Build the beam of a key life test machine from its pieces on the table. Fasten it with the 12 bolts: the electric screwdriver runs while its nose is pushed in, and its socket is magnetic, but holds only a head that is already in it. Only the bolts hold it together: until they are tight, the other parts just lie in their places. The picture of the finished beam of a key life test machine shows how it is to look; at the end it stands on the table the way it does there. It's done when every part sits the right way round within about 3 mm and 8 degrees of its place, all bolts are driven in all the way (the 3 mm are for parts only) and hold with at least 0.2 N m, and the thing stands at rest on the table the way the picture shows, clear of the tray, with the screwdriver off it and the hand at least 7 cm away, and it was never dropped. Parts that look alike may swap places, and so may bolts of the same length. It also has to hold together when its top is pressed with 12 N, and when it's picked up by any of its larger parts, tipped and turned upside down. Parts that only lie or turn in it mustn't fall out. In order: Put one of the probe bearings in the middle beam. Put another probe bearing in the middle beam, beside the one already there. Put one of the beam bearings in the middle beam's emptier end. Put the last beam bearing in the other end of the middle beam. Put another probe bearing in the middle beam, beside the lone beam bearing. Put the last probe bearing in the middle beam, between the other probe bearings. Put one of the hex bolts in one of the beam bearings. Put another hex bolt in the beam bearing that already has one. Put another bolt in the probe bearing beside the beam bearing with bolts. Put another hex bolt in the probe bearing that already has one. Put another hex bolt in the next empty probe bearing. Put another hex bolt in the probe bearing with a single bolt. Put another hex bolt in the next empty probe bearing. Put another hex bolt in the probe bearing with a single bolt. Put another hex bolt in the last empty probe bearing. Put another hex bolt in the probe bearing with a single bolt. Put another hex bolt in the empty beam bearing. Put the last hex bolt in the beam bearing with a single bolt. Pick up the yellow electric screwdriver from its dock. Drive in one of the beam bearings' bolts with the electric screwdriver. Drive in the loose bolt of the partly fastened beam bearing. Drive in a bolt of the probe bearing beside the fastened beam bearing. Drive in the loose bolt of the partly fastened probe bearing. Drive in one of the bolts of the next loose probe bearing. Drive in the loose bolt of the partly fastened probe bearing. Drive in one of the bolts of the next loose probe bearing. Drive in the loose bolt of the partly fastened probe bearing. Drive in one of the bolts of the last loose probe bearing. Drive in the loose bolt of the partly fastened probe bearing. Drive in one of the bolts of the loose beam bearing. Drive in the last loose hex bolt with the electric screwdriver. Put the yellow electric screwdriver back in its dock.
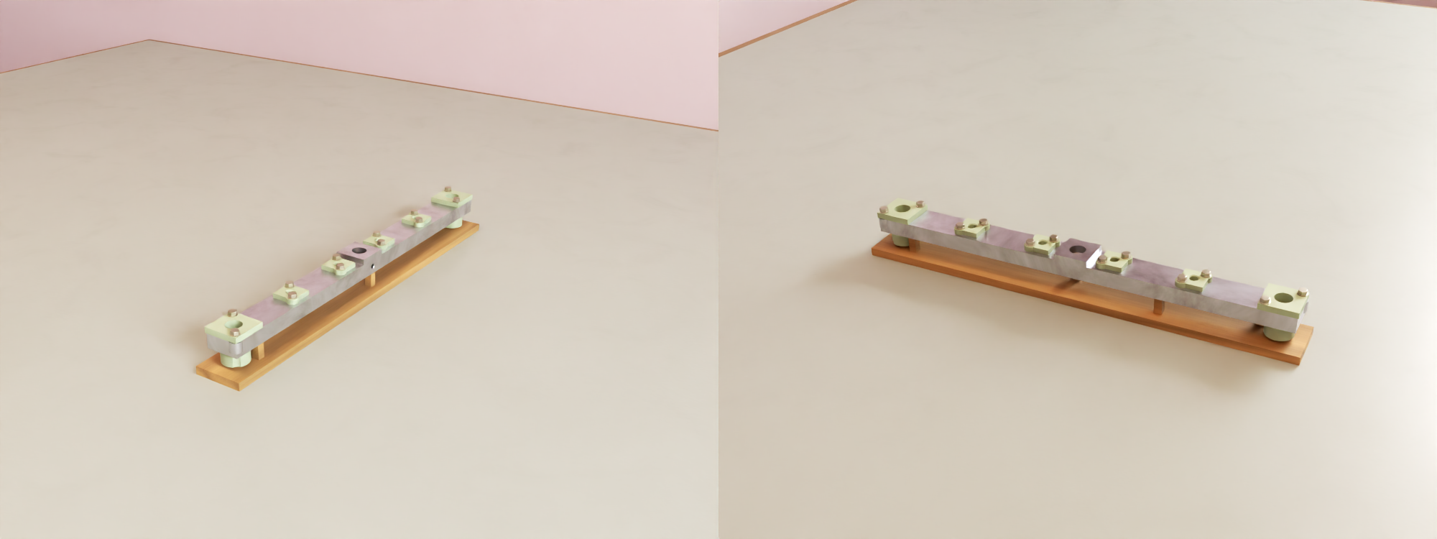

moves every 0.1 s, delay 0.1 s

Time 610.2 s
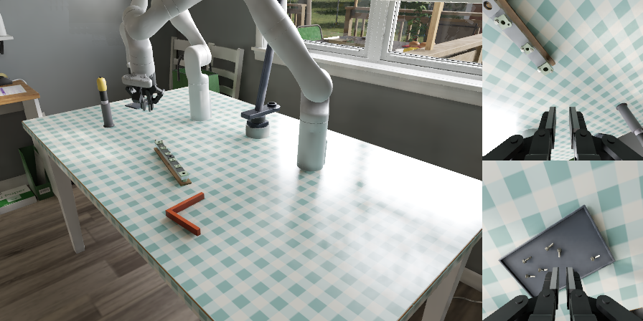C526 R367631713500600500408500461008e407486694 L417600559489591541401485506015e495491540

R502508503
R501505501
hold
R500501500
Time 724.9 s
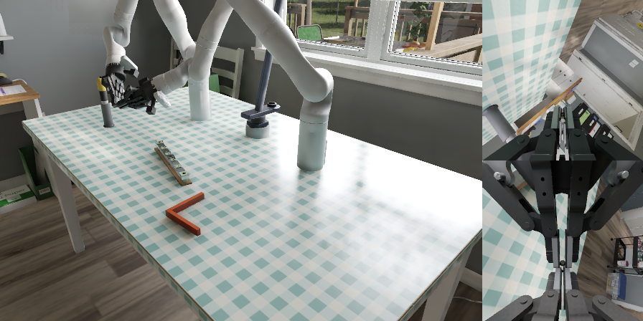C526 R382603580511566426470431434002e410482626 L388603577409541499470432434006e491499562

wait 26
R500500500500500500514
R500500500500500500503
R499500501 L501500500
R497499501 L504499500
R492496504 L508498500498502499500
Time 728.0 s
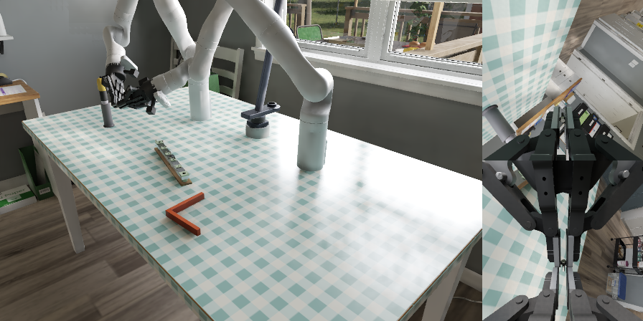C526 R381602580511566426470431434008e410482626 L389603576409541499470431434006e492499562

R487490508502499502500 L514495499495503497500
R482483513503497504500 L520494496491504495500
R479476518504495505500 L527492493487507493500
R477472525505495506500 L531493488483509492500
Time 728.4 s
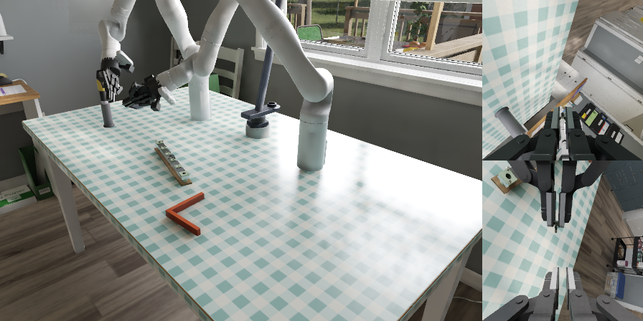C526 R374596585511569429475432431008e413480630 L397600575412547499461426445006e499492561

R477468530506494507500 L532493484481511490500
R479469537507493507500 L531496480479512489500
R481472543508492507500 L530497476479513489500
R483477547508492507500 L530500475480514488500
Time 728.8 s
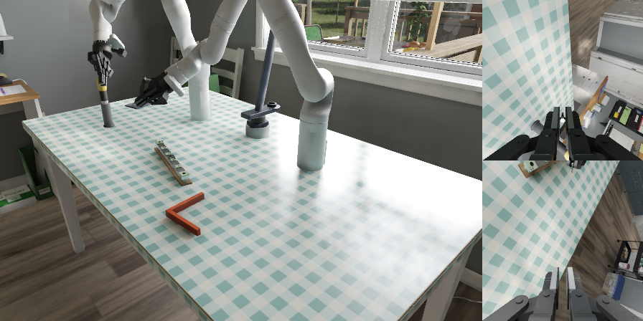C526 R365583600509577437489437423008e420476637 L410598567419559499443421477006e513483558

R485481547507492507500 L529501473481515488500
R487485549507492506500 L528503473481515489500
R489489551507492506500 L527505471482516489500
R490493553507492506500 L526506472482517488500
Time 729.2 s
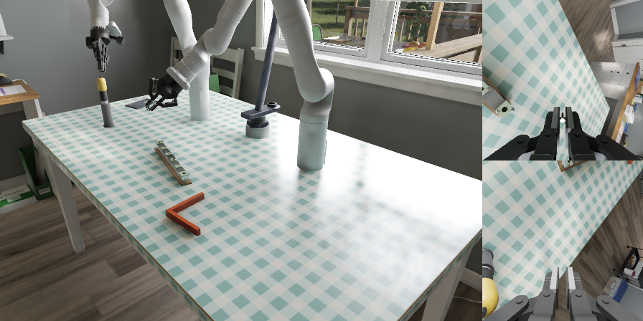C526 R360576621508584446504445416008e420475642 L422600556429571498430430513006e523477553

R491496554507492506500 L526508468483517488500
R492499555508492505500 L525509470484518489500
R494503555508491505500 L523511469485519488500
R495507553508491505500 L522511471485520488500
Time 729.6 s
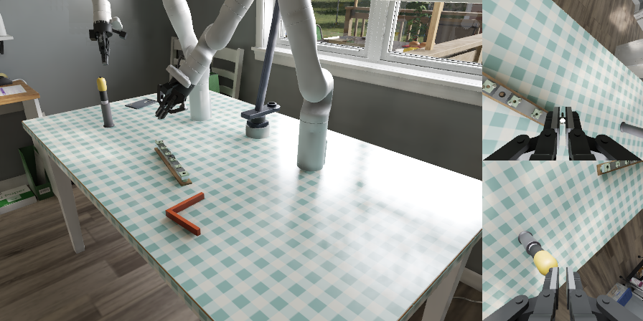C526 R356575644506589456519455413008e416475646 L433603543442581497428450548006e527475545

R495511553507491505500 L522512470486520488500
R495514553508491505500 L522514471487521489500
R495519552508491504500 L521517471488521489500
R496522550508492504500 L520521473489521488500
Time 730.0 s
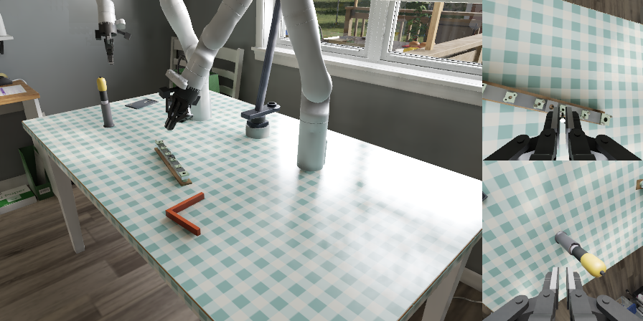C526 R354581667505594466534467412008e409478650 L443610530455589495441474576006e526474535

R496527550508492504500 L518523474490522488500
R496529548508491504500 L515525477491522488500
R498534545508491504500 L513527482493520490500
R499537541508491504500 L509527487494516491500
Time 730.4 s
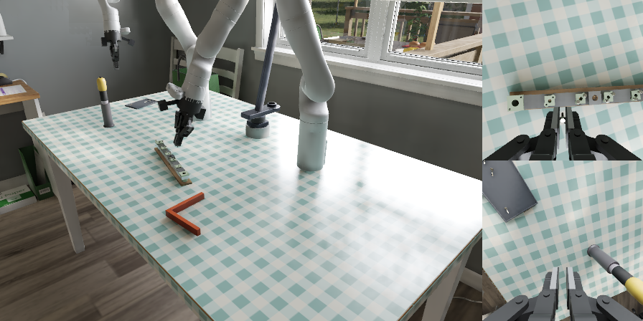C526 R353593687503597477546478414008e399482655 L450620520469595495465493593006e518478526

R500541535508491503500 L507524491495513493500
R500545528509491503500 L504519495497509495500
R501548523509491503500 L502512497499504498500
R501549518508491503500 L499506499
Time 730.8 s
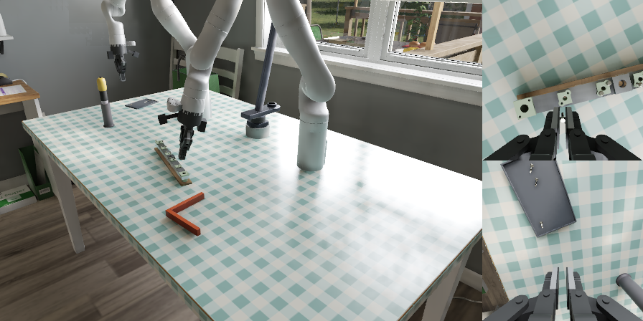C526 R353609699502599487557488419008e392487658 L452628518475597495478500598006e511481524

R501548513508492503500 L500502500500500500500
R501543508507493502500
R501535504506494502500
R501526502
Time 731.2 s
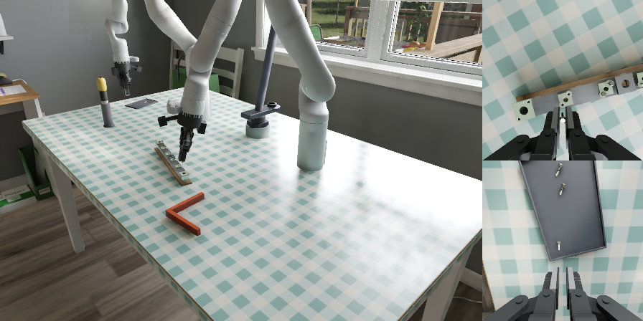C526 R353630705501600497567498426008e382494660 L452629517475597495478500598006e509482523

R500516501502499501500
R500508499
R499502500
hold
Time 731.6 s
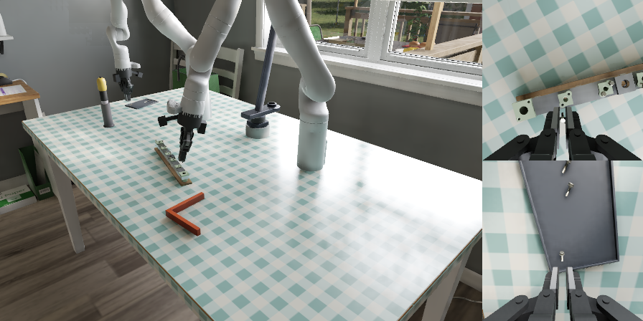C526 R353635705500600499568500427008e380496661 L452629517475597495478500598006e509482523

hold
R500500499
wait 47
R500500500500499501500 L499501500
R500502501497499504500 L498502500
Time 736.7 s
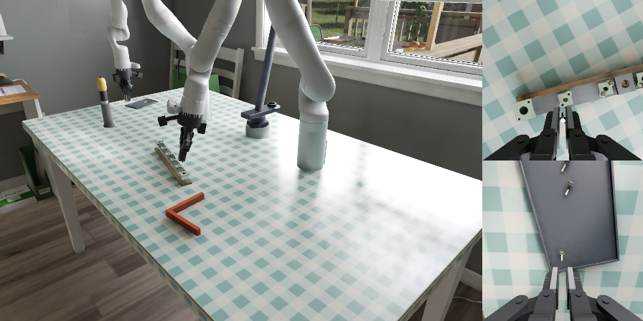C526 R353635705500600499568500427008e380496661 L452629517475597495478500598006e509482523

R501503501494500507500 L497503499500501501500
R501504502491500510500 L496504499
R501504501489499512500e523491556 L496505499501500501500
R502505503489499512500e527494562 L496504499
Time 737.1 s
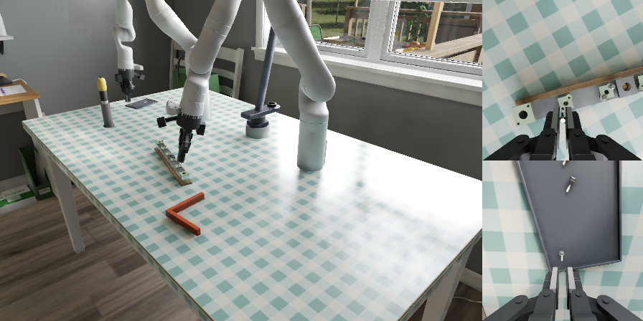C526 R353636705489599490569500428008e386493677 L450630517474597495479500598006e507483522

R502504501491500510500e524498553 L498503499501500501500
R500504500493500508500 L500503500
R500505500 L501503501
R500506501 L501502501500500499500
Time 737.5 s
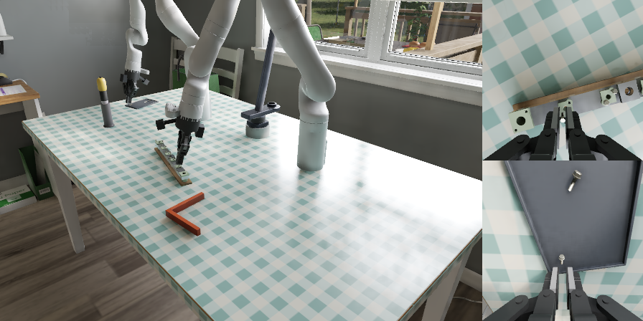C526 R354638705477595478570500428008e393494693 L450632517473596496479498598006e506484521

R499505500 L502501501500500498500
R500505500 L502501500501500496500
R500504500 L500501500502500493500e496504488
L499502499502500491500
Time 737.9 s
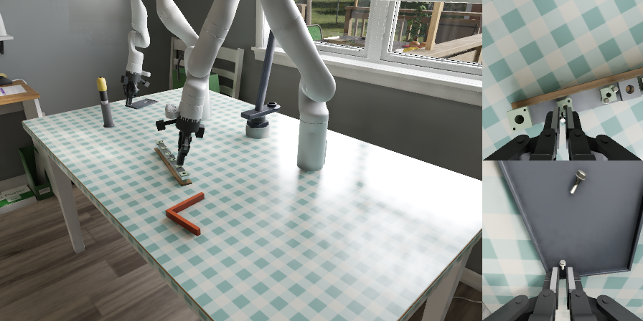C526 R354640706476595478570501428008e392495694 L450632517477597497479498598006e505485519

R500503500 L498502499503500488500
L498502500503500487500
L498501499502500489500
L498501500502500493500
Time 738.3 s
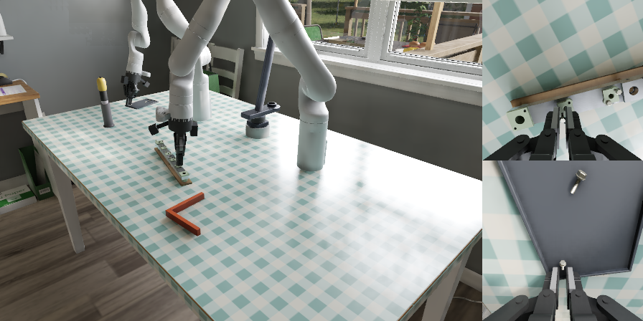C526 R354640706476595478569501428008e392495694 L449632517494600500478499598006e500489515

hold
hold
hold
hold
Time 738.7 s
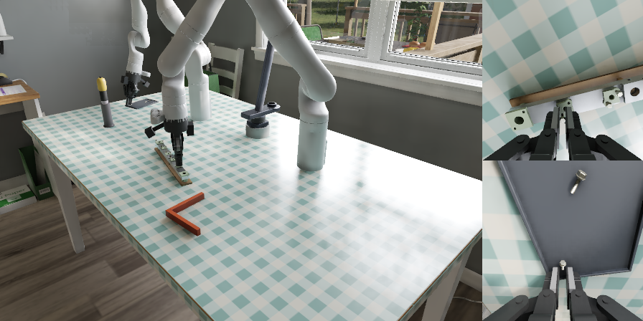C526 R354640706476595478569501428008e392495694 L449633517499600502478498598006e498490514

hold
R500503500500500500495
hold
L500501500
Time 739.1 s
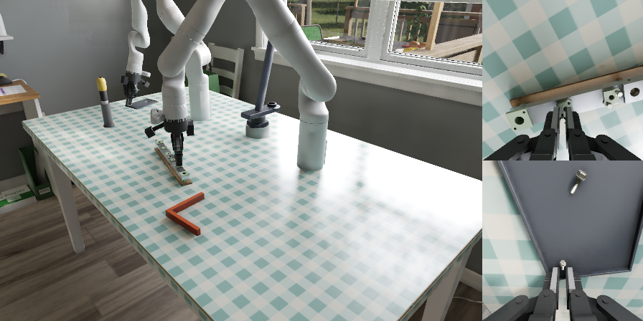C526 R354640706476595478569501428002e392495694 L449633517498600502478498598006e499490514

L500503500
L500503500
L500503500
hold
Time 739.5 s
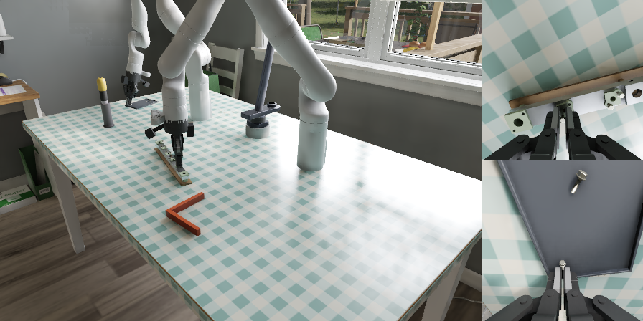C526 R354640706476595478569501428002e392495694 L449634517498600502478498598006e498491514

hold
L500501500
hold
hold
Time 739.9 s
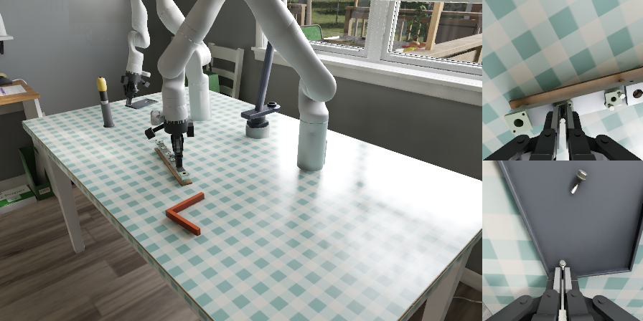C526 R354640706476595478569501428002e392495694 L449634517498600502478498598006e498491514

hold
hold
hold
hold
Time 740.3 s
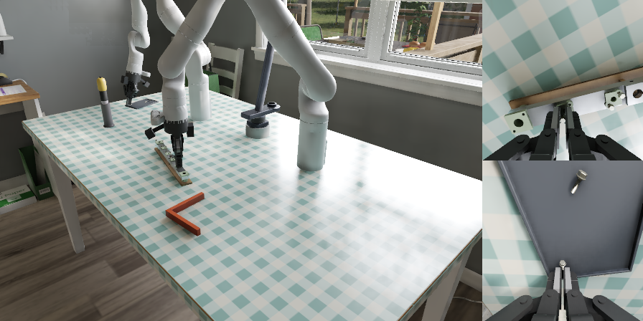C526 R354640706476595478569501428002e392495694 L449634517498600502478498598006e498491514

hold
hold
hold
hold
hold
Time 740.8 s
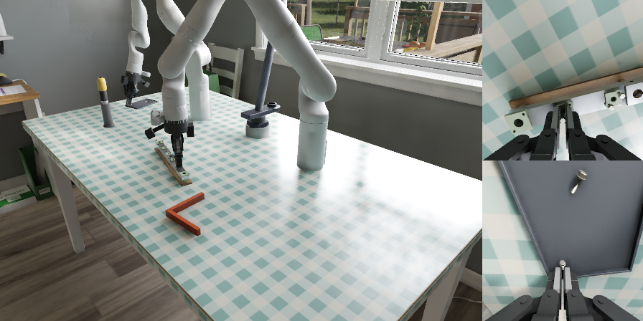C526 R354640706476595478569501428002e392495694 L449634517498600502478498598006e498491514

hold
hold
hold
hold
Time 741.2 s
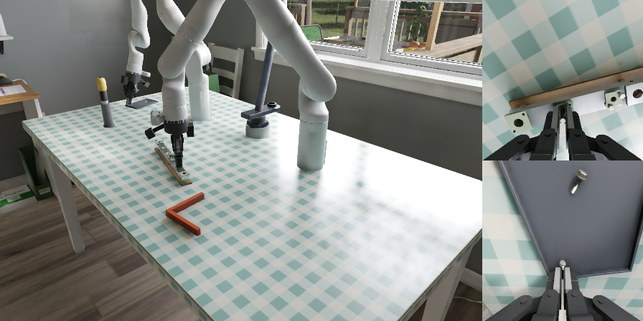C526 R354640706476595478569501428002e392495694 L449634517498600502478498598006e498491514

hold
hold
hold
hold
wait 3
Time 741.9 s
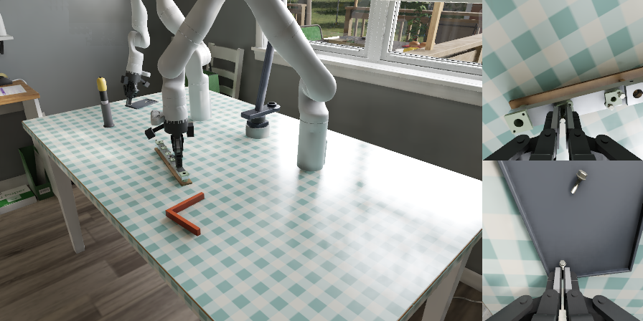C526 R354640706476595478569501428002e392495694 L449634517498600502478498598006e498491514

hold
hold
hold
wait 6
L500501500500500500514
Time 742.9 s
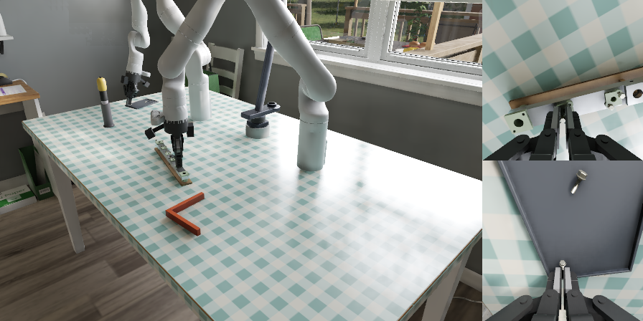C526 R354640706476595478569501428002e392495694 L449634517498600502478498598006e498491514

L500501500500500500509
hold
hold
R501502500 L500499500
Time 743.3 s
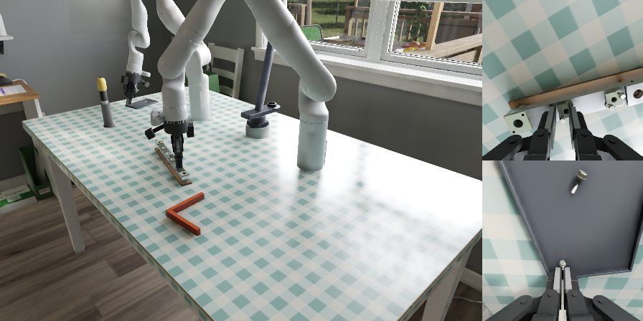C526 R354640706476595478569501428002e392495694 L449634517499600502478498598015e498491514

R501499500 L500496500
R501494500499501500500 L499492500500499500500
R500484499498503499500 L497486501500497501500
R499473498497504498500 L495479503501494503500
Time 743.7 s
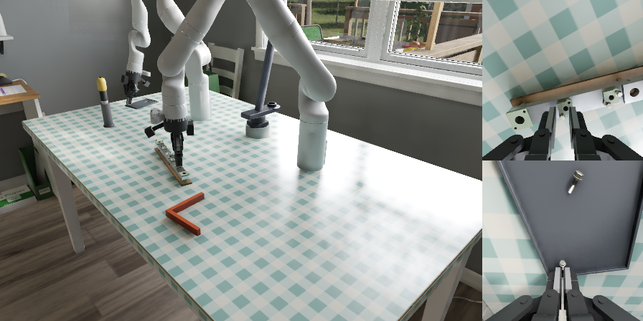C526 R354637706476594477568499427002e393493693 L449631517498600502476498597015e500489515

R499464494495506498500 L493471505501490505500
R501458491493508497500 L491467508502485506500
R501454488491510496500 L486465512503482508500
R502453485491511495500 L482466516504479509500
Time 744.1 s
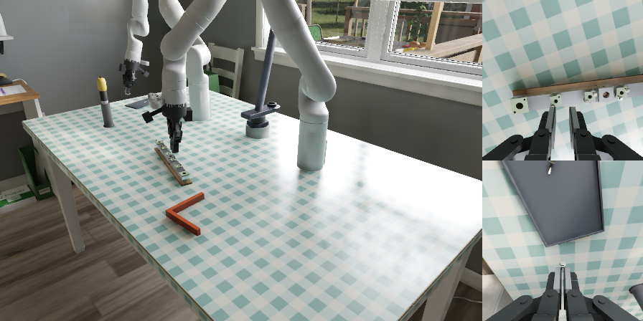C526 R354620702476593471559490420002e400485684 L445618520488599503458492590015e510482519

R502456479490511495500 L477468520505478510500
R501458474490511495500 L475471524506478509500
R501460470490511494500 L472473526506479509500
R502461467490510494500 L469475526507479510500
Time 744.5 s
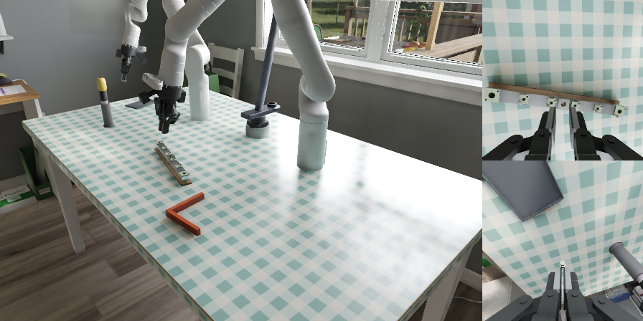C526 R355602692477590463543475413002e409479675 L434605530473596505433478571015e517478526

R505466462490510494500 L468479526508479510500
R506471458490510494500 L467481526509479510500
R506476455491510493500 L467483527510479510500
R505478454491510493500 L466485527510479509500
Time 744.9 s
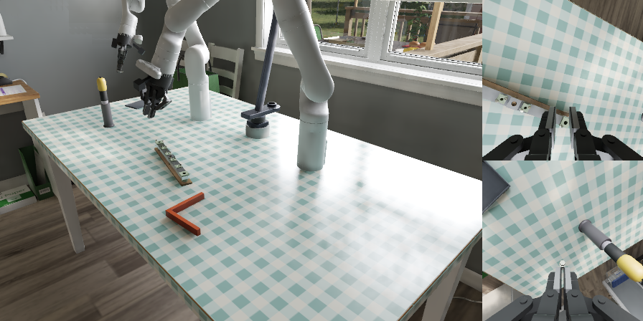C526 R357589675479587455527460412002e419474667 L420596541458591506419460543015e517477533

R505482452490510493500 L463487527511480509500
R505484452490510493500 L462488527512481510500
R506488450491510493500 L463493526513481510500
R506490450491510493500 L463496526514482510500
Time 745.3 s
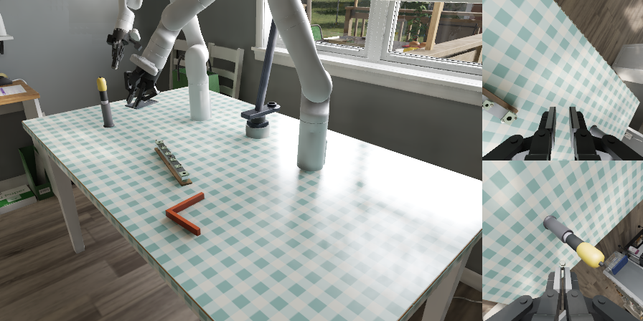C526 R359582655480582446508447416002e428471662 L404591553444583508418444511015e513480542

R506494449491509492500 L462501523514482509500
R505497450491509492500 L462505519514483509500
R506500450491509492500 L465509516513486508500
R506502451491510492500 L469511511511488507500
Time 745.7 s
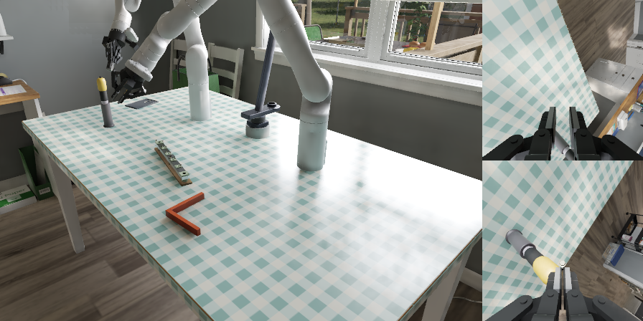C526 R362581633482577439490437423002e432470659 L388593561433574508427435479015e504486549

R507504450491509491500 L475512508509491506500
R507506450491509491500 L481512505506494504500
R507509451492509491500 L488509502503497502500
R506511453492508491500e488502497 L493506502501499501500
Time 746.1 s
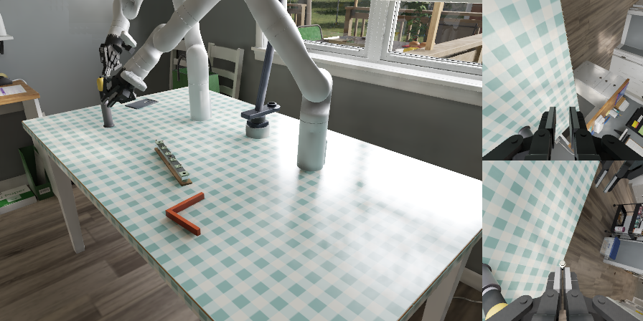C526 R365584612484571432471431434002e431471656 L379597564428569508433434466015e497491550

R506513452491508490500
R505516453491508490500
R505519454492508490500
R505521457492508491500
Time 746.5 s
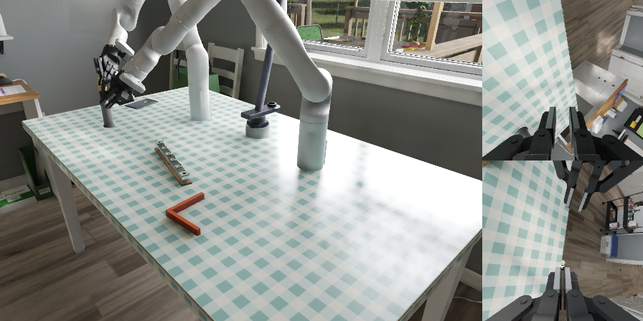C526 R367590591486565426454429447002e422473653 L379598564428569508433434465015e496492550

R505523459492507491500
R504525461492507491500
R503523467493506491500
R503520473495505493500
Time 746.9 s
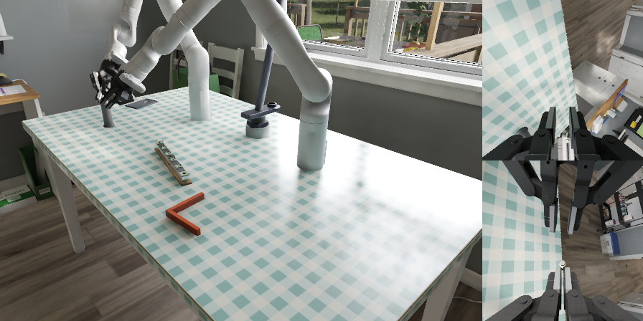C526 R369600575488559420439432459002e406480645 L379598564428569508433434465015e496492550

R501514482496504496500
R501510489498502498500
R499505496499501499500
hold
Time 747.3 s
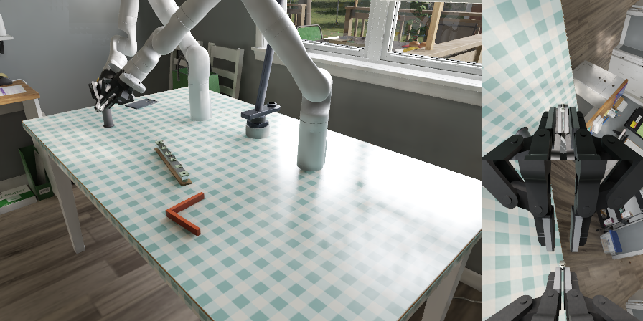C526 R370604569488557419435434464002e400484641 L379598564428569508433434465015e496492550

hold
hold
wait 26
L499500500501500500500
L498502500
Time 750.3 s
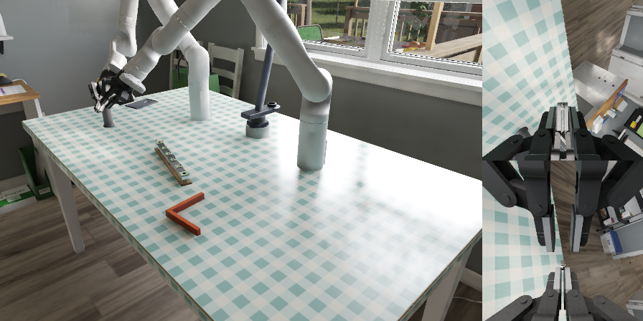C526 R370604569487557419435434464002e400484641 L379598564428569508433434465015e496492550

L495504500501499501500
L494508501502498501500
L493508500
L494507499501499500500
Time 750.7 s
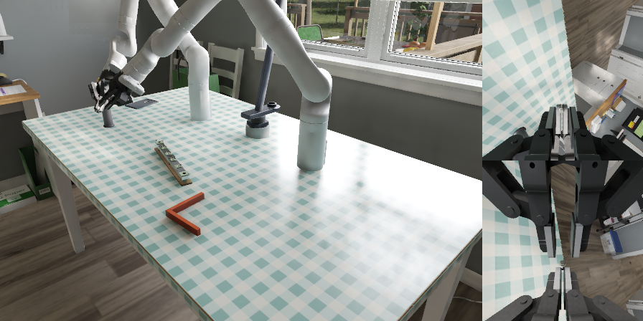C526 R370604569487557419435434464002e400484641 L377600565427568509434434463015e494493549

L495504500
L497504501
L498502500
L499500500
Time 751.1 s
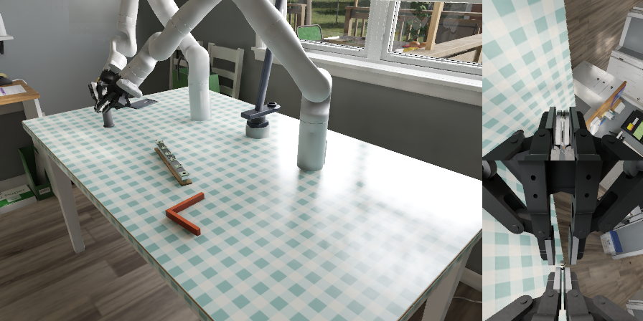C526 R370604569487557419435434464002e400484641 L375602564427568509435435462015e491495549

hold
hold
L500500500500500501485
hold
hold
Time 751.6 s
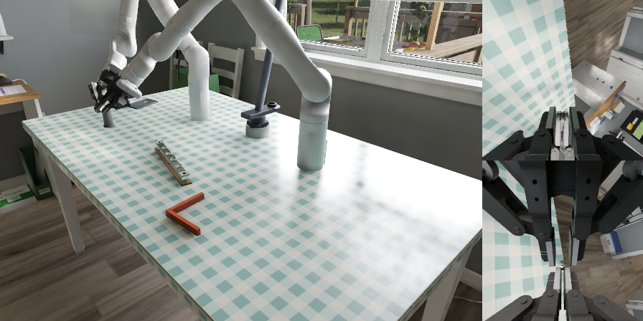C526 R370604569487557419435434464002e400484641 L375602564426567509435434462015e491495549

hold
hold
hold
hold
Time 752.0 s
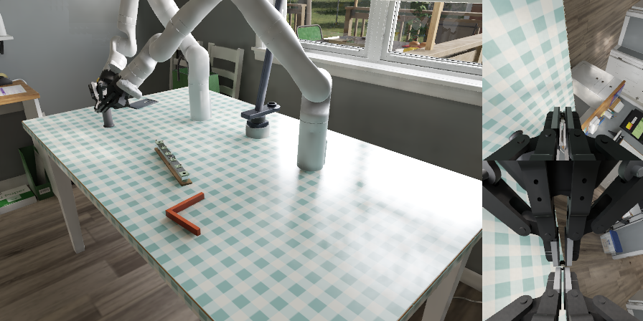C526 R370604569487557419435434464002e400484641 L374602564426567509435434462006e491495549

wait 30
R500500500500500500514
R500500500500500500503
R500500501 L501499500
R499501503 L504497500500500499500
R498501508501499501500 L509493499498502499500
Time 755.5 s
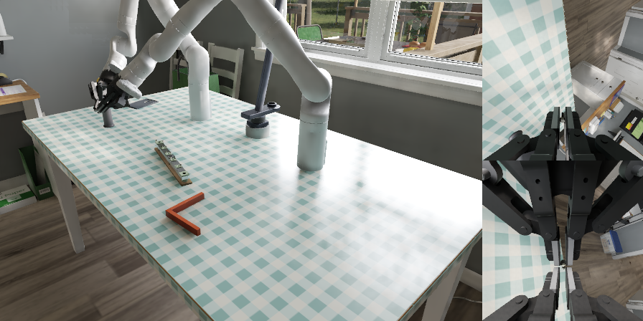C526 R370604570487557419435434464008e400484641 L375602564426567509435434462006e492495549

R499502515502499501500 L515489497495505498500
R501500524504498502500 L523488494491508496500
R504500533506496504500 L530486489488511494500
R506499540507495505500 L535488485486514493500
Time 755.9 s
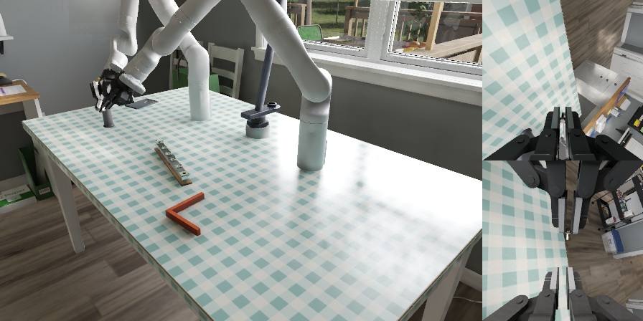C526 R370605577488560421437433460008e403481645 L382597562430571508430433474006e500488548

R509499546508495505500 L538492480484516492500
R511499549509494505500 L540497477483518491500
R511499550510494505500 L540499476483519491500
R511499550510494505500 L539503476484519491500
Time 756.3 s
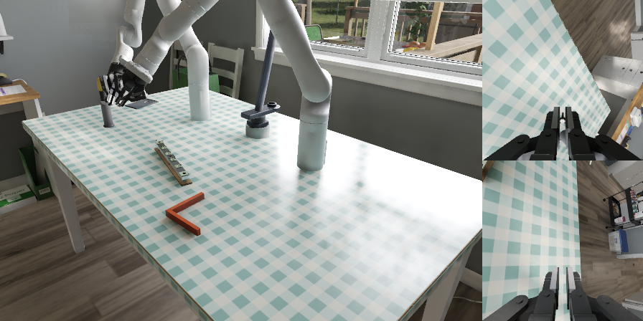C526 R374604597489567427446434447008e412476653 L399594554440580506421440508006e510481543

R511499550509493505500 L539506475485519491500
R510499550509493504500 L539509473486520491500
R508500550510493504500 L539512473487521491500e511494476
R507500550510492504500 L538514474487522490500
